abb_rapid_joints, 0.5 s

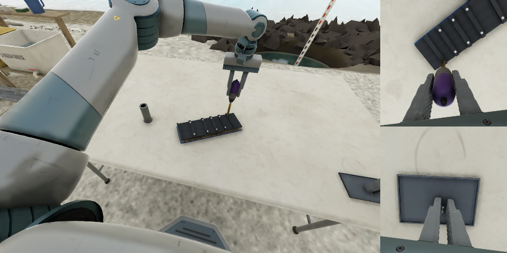R joints 49 86 -61 103 -95 79 20, 454 -596 778, -1 1 -100, -5 -100 -1, 11. L joints 106 4 -109 68 110 -79 60, 694 -41 933, 3 -1 -100, -1 100 -1, 33. Torso joints 616. Base. Head 14 50. Camera 129 16 1337, 62 16 -77, 24 -97 0
T_ROB_R: MoveAbsJ [49.3,85.7,-60.9,103.4,-95.3,79.3,20.3], vmax, fine, tool0;
T_ROB_R: g_MoveTo 11.2;
T_ROB_L: MoveAbsJ [105.9,3.6,-108.9,67.7,110.2,-78.5,60.4], vmax, fine, tool0;
T_ROB_L: g_MoveTo 33.2;
Set_torso [616.3];
Set_base [0.0,0.0,0.0];
Set_head [14.1,50.0];

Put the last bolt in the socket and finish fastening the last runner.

T_ROB_R: MoveAbsJ [48.2,87.9,-61.3,105.9,-94.8,77.6,20.9], vmax, fine, tool0;
T_ROB_L: MoveAbsJ [105.5,3.2,-109.0,66.6,110.3,-79.0,59.8], vmax, fine, tool0;
T_ROB_L: g_MoveTo 0.1;
Set_head [13.9,50.1];
